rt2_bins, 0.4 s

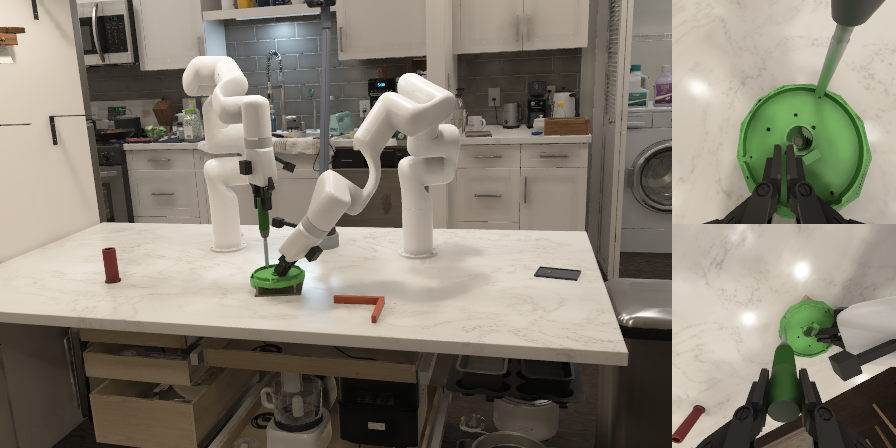R 390 -50 242, -2 -1 -100, 64 77 -2, 30. L 453 22 70, -9 -64 -76, -96 26 -10, 5. Camera 2055 645 603, -93 -27 -24, -27 96 -5

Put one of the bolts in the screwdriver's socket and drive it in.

0 128 130 128 128 128 128 196 128 128 128 128 128 128 232
